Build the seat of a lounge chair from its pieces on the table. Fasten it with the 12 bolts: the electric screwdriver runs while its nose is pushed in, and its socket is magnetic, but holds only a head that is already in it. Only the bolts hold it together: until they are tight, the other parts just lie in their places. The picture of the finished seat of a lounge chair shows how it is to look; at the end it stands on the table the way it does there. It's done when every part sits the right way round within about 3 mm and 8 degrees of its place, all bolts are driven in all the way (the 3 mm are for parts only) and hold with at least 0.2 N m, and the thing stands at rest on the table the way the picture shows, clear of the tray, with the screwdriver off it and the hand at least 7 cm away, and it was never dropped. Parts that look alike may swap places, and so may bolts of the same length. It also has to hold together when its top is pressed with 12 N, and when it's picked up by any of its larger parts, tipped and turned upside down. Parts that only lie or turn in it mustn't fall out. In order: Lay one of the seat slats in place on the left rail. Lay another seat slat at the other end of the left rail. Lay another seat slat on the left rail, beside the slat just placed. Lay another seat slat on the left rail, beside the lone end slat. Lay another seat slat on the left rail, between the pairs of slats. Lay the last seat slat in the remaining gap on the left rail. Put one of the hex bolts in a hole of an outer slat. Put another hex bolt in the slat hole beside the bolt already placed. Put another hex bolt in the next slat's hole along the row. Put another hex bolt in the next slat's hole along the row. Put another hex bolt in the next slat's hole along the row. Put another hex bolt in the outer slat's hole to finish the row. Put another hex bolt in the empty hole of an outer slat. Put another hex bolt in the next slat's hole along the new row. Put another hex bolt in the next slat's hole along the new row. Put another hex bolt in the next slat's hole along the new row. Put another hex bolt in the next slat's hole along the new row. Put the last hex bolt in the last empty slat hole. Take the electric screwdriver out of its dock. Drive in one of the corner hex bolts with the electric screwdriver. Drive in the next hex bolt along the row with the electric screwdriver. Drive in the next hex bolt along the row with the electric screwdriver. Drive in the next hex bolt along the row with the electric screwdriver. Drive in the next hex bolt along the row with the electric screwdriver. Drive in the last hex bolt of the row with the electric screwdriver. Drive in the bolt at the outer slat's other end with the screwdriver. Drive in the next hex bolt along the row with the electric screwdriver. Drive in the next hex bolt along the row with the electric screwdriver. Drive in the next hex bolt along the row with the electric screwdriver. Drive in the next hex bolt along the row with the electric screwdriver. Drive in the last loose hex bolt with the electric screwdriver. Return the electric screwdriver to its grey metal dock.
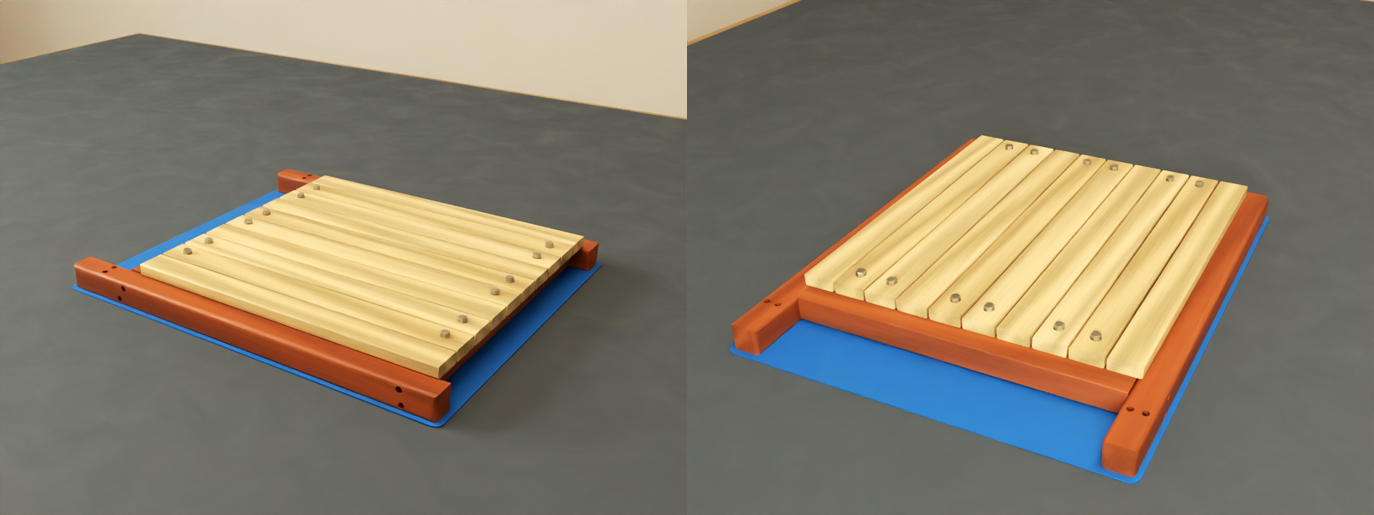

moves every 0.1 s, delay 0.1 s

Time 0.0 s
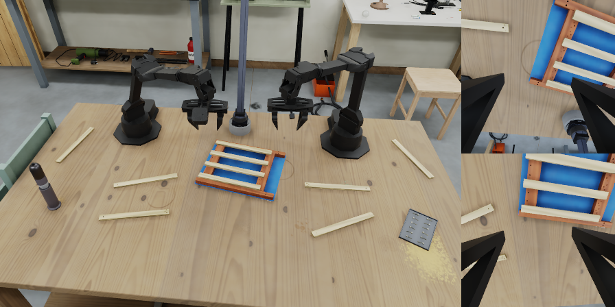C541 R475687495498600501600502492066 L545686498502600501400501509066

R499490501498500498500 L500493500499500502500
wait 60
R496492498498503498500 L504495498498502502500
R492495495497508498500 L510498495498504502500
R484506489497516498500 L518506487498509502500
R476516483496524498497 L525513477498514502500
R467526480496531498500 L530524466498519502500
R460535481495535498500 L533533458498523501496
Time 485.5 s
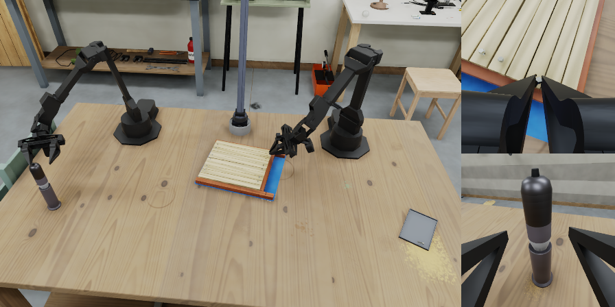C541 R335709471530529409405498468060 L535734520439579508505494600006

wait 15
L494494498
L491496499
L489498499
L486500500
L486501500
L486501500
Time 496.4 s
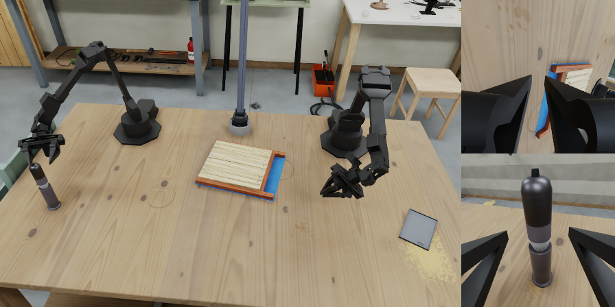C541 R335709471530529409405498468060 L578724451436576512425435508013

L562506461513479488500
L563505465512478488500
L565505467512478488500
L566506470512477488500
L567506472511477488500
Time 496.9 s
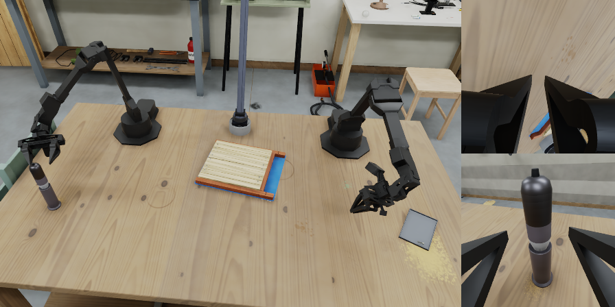C541 R335709471530529409405498468060 L602730438446583511418450471013

L569506474511478488500
L570505476510478488500
L571506477510478488500
L571507478510478488500
L569508479509479489500
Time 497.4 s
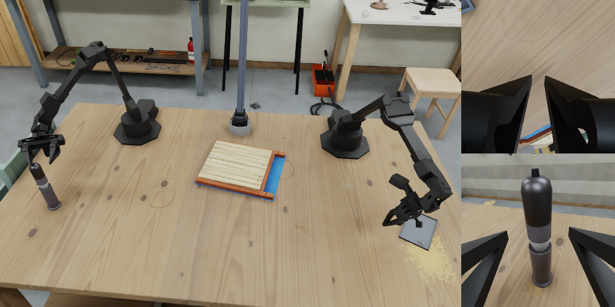C541 R335709471530529409405498468060 L628736430456589512426472439013

L567508480508480489500
L561506482506484490500
L552504483504487492500
L539500485502491494500
L526497488
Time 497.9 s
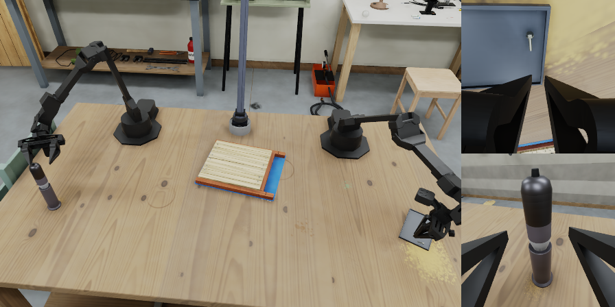C541 R335709471530529409405498468060 L651742424465592514441490420013

L515494490499498497500
hold
hold
hold
hold
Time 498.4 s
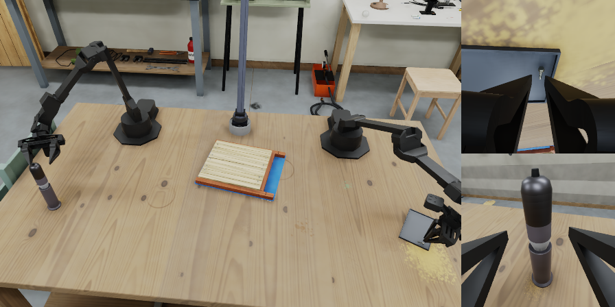C541 R335709471530529409405498468060 L656743422466593515442493419013

hold
hold
hold
hold
hold
hold
hold
hold
hold
hold
L502490497
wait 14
L500493498
L497498498499501500500
L495500498
L495500496
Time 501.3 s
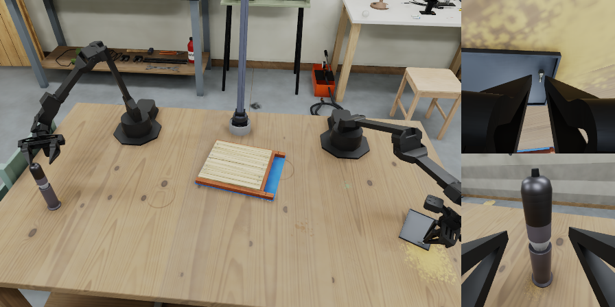C541 R335709471530529409405498468060 L656745422466593516443493418013

L495502496
L496502496
L497500497
L498498497
L498498497498501499487
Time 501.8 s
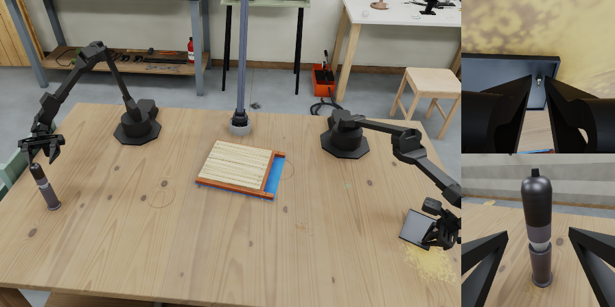C541 R335709471530529409405498468060 L655747422466593516442493419012

hold
hold
L500497500
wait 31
L500489498498500499500
L501476494496500499500
L500468493495499498500
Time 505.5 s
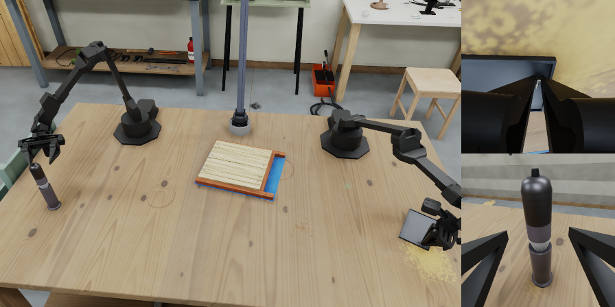C541 R335709471530529409405498468060 L655747421466593514442492419006

L497465496
L492468501496499498500
L485465508497499497500
L477464515497499495500
L468466522498499492500
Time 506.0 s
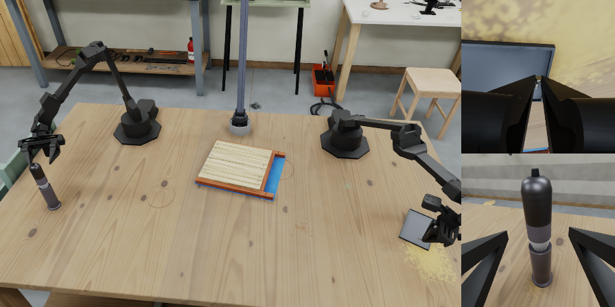C541 R335709471530529409405498468060 L653742423467593515443493418006

L460468529498501489500
L452470535499503486500
L447471540498506483500
L444472543497508481500
L445471544494511479500
